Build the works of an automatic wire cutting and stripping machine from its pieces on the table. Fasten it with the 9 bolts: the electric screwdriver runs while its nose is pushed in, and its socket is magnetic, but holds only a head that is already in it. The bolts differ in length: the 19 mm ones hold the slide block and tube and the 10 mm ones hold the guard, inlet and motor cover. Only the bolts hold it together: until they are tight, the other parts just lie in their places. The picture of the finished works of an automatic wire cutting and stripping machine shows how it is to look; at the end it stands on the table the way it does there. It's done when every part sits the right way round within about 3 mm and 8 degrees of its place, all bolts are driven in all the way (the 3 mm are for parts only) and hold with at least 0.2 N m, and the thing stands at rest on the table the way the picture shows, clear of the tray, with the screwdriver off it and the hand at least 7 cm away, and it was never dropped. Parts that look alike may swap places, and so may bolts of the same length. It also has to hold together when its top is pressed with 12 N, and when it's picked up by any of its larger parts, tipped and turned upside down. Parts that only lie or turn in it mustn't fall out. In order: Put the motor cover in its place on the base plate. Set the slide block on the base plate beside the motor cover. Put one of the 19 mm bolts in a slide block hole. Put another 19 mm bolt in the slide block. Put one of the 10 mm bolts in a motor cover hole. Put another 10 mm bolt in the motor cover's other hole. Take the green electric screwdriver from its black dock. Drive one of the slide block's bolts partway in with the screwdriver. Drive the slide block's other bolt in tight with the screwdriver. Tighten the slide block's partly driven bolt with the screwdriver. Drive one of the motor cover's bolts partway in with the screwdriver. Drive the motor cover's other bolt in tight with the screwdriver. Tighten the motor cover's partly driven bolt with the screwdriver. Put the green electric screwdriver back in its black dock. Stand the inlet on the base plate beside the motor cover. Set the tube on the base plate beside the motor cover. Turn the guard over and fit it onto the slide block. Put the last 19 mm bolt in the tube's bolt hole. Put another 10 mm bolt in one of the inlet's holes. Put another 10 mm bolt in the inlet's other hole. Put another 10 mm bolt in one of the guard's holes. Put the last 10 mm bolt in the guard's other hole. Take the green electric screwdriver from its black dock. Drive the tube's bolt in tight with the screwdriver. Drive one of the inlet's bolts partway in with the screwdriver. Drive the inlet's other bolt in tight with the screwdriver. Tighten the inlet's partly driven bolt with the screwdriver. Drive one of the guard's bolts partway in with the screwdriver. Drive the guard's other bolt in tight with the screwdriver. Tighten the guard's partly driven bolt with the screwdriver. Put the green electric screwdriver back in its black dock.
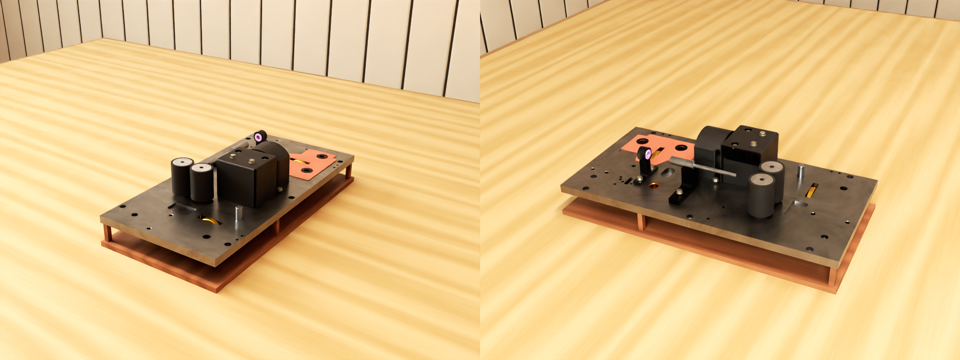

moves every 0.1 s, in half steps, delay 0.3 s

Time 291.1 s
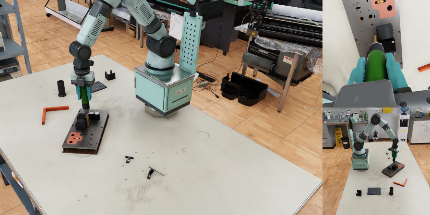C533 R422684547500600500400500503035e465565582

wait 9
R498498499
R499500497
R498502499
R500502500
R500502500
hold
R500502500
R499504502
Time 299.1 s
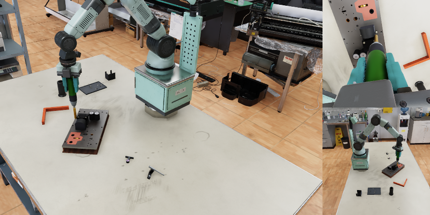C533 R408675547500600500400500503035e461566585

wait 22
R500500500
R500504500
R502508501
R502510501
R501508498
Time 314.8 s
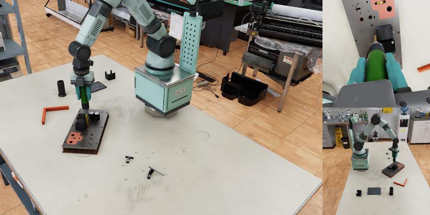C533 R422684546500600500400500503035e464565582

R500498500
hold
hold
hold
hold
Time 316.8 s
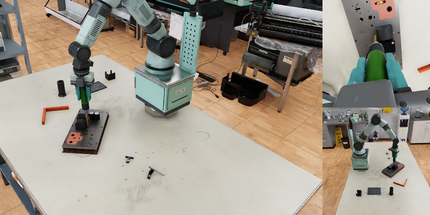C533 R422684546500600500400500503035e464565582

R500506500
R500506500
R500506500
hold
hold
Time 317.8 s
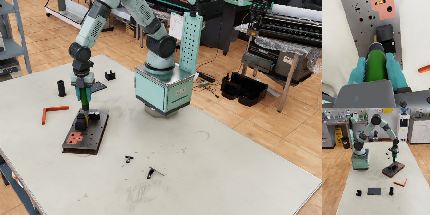C533 R422685546500600501400500503035e464566581

hold
hold
hold
hold
R499506502
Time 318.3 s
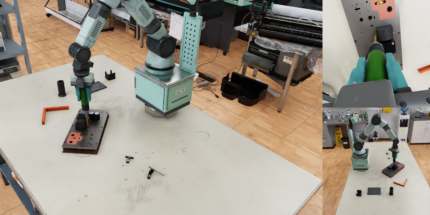C533 R422685546500600501400500503035e464566581

hold
hold
hold
hold
hold
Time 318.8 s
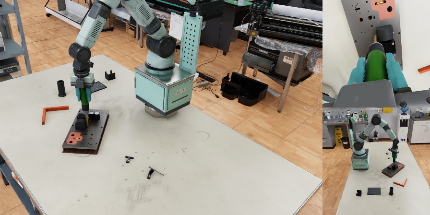C533 R422685546500600500400500503035e463566581

R500506500
hold
hold
hold
hold
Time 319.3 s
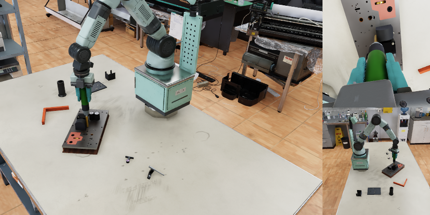C533 R422686546500600500400500503035e463566581

R500506500
hold
hold
hold
hold
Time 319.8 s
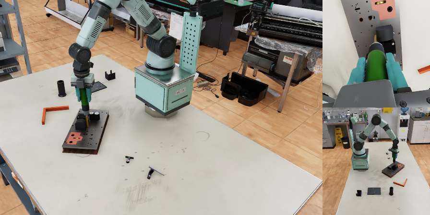C533 R422686546500600501400500502035e463566581

hold
hold
hold
hold
hold
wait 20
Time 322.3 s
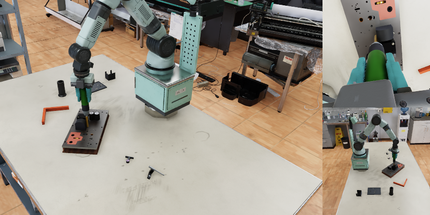C533 R422686546500600501400500503035e463566581

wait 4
R500502500
R500498500
R500490500
R499476502
R499456502
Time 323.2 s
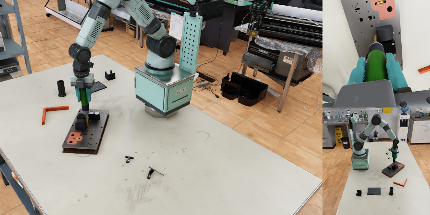C533 R422686546500600501400500503035e463566581

R497442503
R487438508500498500500
R474440517
R459448529500496500500
R441456542500494500500
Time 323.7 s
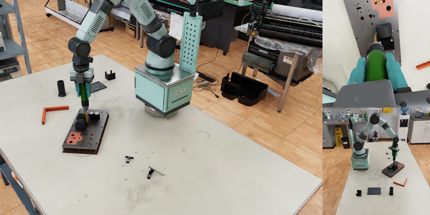C533 R422678547500600500400500503035e467563584

R430464556500494500500
R426470563500494500500
R425472566500492500500
R427476573500492500500
R430480575499494502500
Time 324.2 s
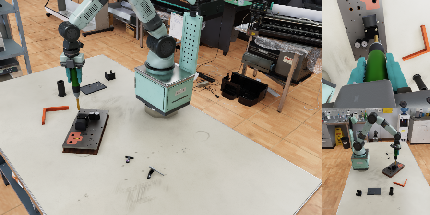C533 R409665556500600500400500499035e466560592

R434482578499494502500
R437486581502492501500
R442490584502492501500
R446494586500494500500
R448496591500494500500
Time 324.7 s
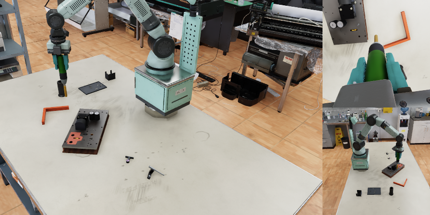C533 R390659576500600500400500493035e458563600

R453500596500494500500
R457502598499494502500
R461506597499494502500
R464508600502494501500
R470510595502494501500
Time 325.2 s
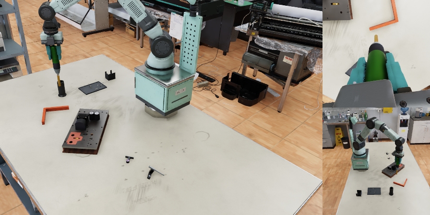C533 R376658600500600500401500486035e450567609

R476514591500494500500
R481522580500494500500
R486530558
R491542541
R495554522500498500500
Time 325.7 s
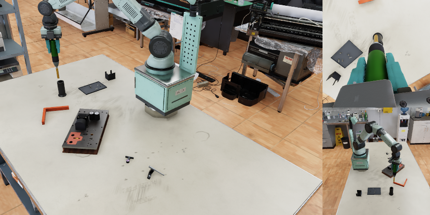C533 R367661625500600500402500480035e443574621

R500560508
R499566502
R500562500
R501558498
R501548498
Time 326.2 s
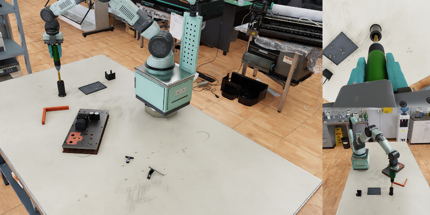C533 R365674635500600500402500478035e438580626

R500536500
R500524500
R500512500
R500504500
hold
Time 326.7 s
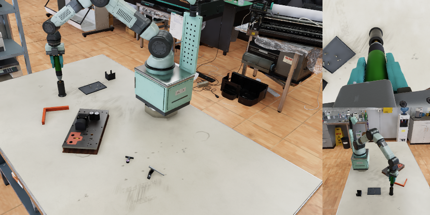C533 R365689635500600500402500478035e433586627

hold
R500498500
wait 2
R500500500
R500504500
R500508500
R500510500
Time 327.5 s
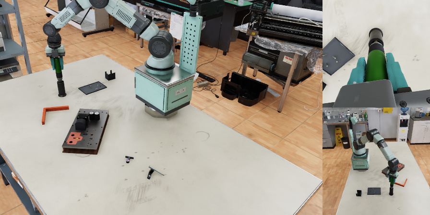C533 R365691635500600500402500478035e433587627

R499508502
R499508502
R500508500
R501510498
R500498500
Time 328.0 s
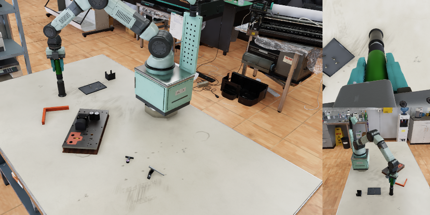C533 R365694635500600500402500478035e432588627

hold
hold
hold
hold
hold
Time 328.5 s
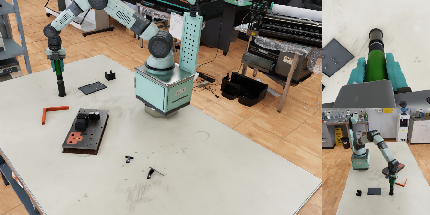C533 R365694635500600500402500478035e432589627

hold
R501500498500500500514
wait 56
R500496500
R500486500
R500468500500500500503
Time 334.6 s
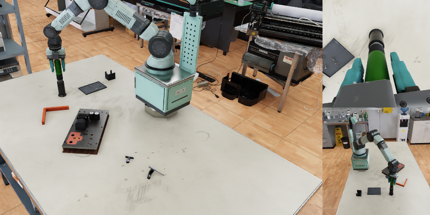C533 R365694635500600500402500478049e432589627

R500446500
R500432494500502500506
R498426485500508500500
R499434468501516498500
R500452448501526496500
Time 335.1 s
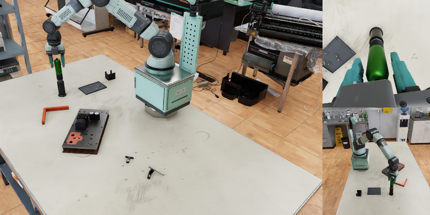C533 R365685635500600500402500478055e434585627

R498474426500536494500
R501494410502544492500
R505506397505550491500
R509512392505552491500
R511512399507552492500
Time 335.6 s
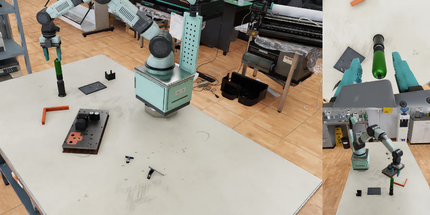C533 R365673622503600500400503501055e438580619

R515512398509552492500
R522512398509552492500
R526512397510552495500
R529512400512552495500
R534512398514552496500
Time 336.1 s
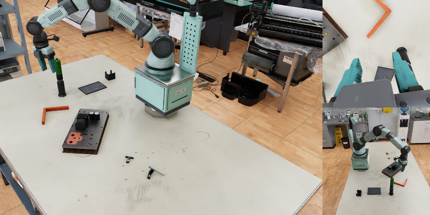C533 R368676594512599504413509548055e435584602

R535514402516552497503
R540514406516552497500
R545516405517552499500
R547516410518550502496
R552518409520550502495
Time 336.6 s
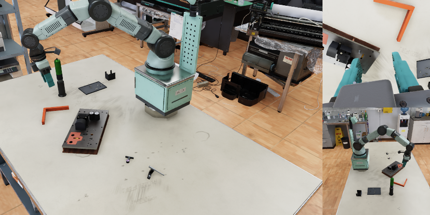C533 R377679567518598509445503584057e438588583

R555518410520552502500
R557518417520550504500
R562520417521550507500
R566520418523550507500
R569524421522550509500
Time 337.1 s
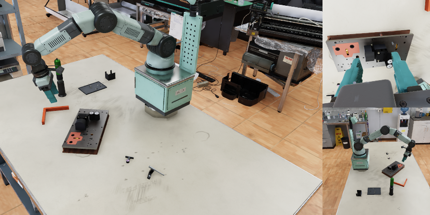C533 R390683543523596516489486598053e444594566

R569524427524548512500
R572526430524548512500
R573528435523548514503e551536445
R577528434524548516500
R580528439524546518496
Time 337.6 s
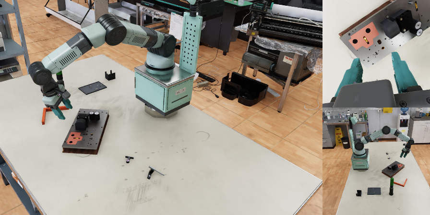C533 R408689522524594526534467588053e455601550

R583528442523546520500
R583526449524546522495
R585528451524544524505
R586528454522544524500
R587528456521544526500
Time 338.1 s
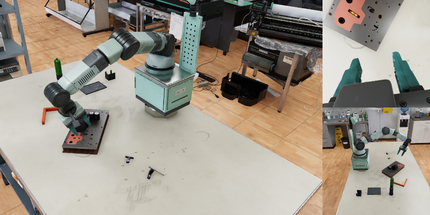C533 R429697505523590536573460555051e469611536

R590530459522544530500
R589532463520542531500
R590532467520542531503
R587534475518540531500
R574538490514532528496
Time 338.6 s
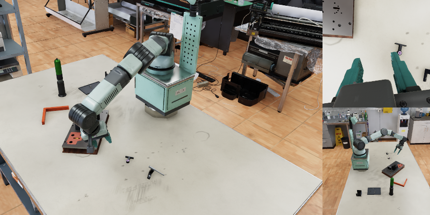C533 R453705493517587547596474513051e485621528

R561546505510524520500
R541550515507516513500
R523548522504508508500
R510538522
R503526516
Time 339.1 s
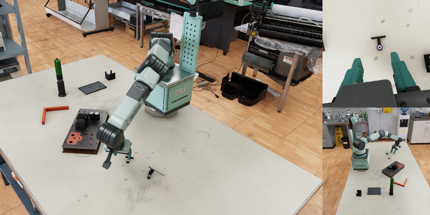C533 R473715490512583554598498482050e499631524

R501514509
R501504504
hold
hold
hold
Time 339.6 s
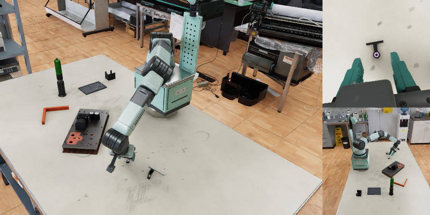C533 R475723494511583555598500480050e504633523

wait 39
R500500500498500499500
R500496500494500500500
R501488503487500502500
R502476507475500505500
R501468511464500508500e550400520
R501462511455500509500
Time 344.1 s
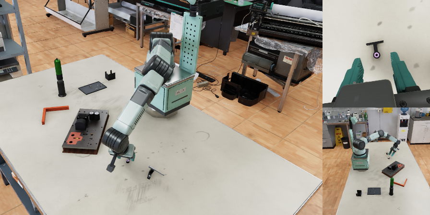C533 R475723495511584553598500480050e504632524

R501460511451500510500
R501472511453500510500
R503490511460500508500
R502512507468500507500
R499530504479500506500
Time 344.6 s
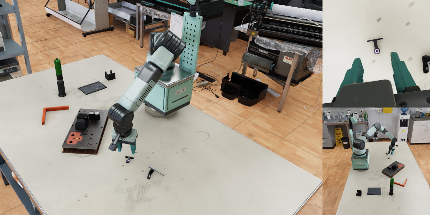C533 R475714497505598522598499480050e515605530

R499540502491500503500
R500540500
R501532498
R498520499
hold
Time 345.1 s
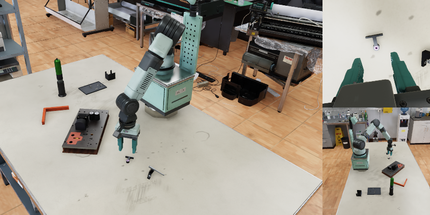C533 R475718498499600497598500480050e513596534

R500502500
hold
hold
hold
hold
hold
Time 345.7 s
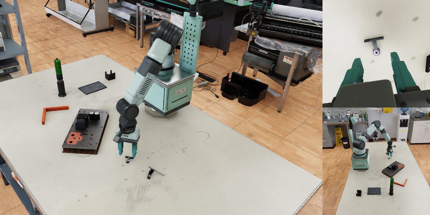C533 R475723498499600497598500480050e512599533

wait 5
R500500500500500500497
R500502500500500500507
R500504500500500500490
R501506498498500499495
R501510498498500499490
R500512500
R500512500500500500485
R500510500
R500512500500500500492
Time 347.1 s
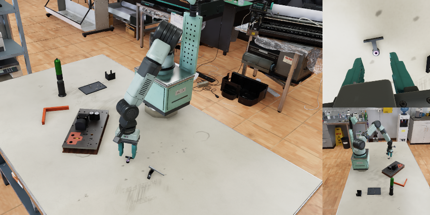C533 R475724498500600496598500480047e511599532

R500512500
R500512500500500500497
R499510497
R501512498
R500512500
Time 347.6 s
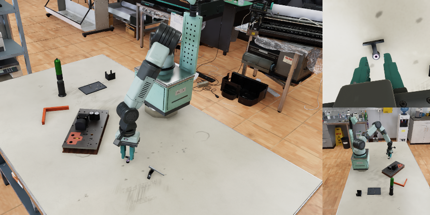C533 R475728498500600496598500480027e510602531

R500510500
R500510500
R500512500
R500510500
R500508500
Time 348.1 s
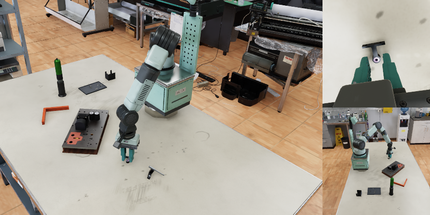C533 R475730498500600496598500480024e510604530

hold
hold
hold
R500500500
hold
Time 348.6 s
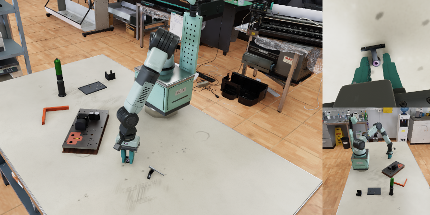C533 R475733498500600496598500480024e509606529

hold
hold
hold
hold
hold
hold
R500500500500500500482
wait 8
R500496500
R500488500
R500474500
